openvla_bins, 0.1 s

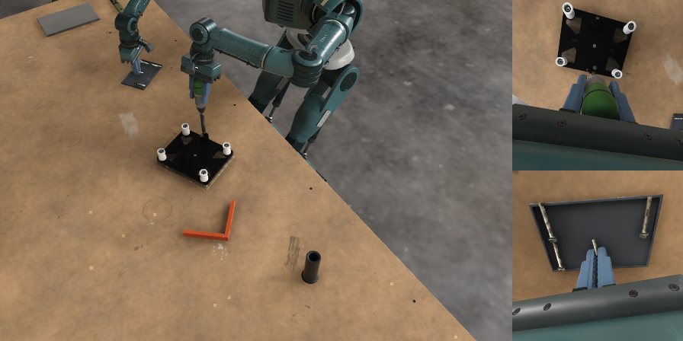R -452 -381 1884, 0 62 78, -22 76 -61, 4. L -173 -223 1498, -13 78 62, -86 -40 32, 33. Base. Camera 1256, 0 -62 -78

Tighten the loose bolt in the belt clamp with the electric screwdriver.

128 128 128 128 128 128 0 128 128 128 128 128 128 1 128 128 128
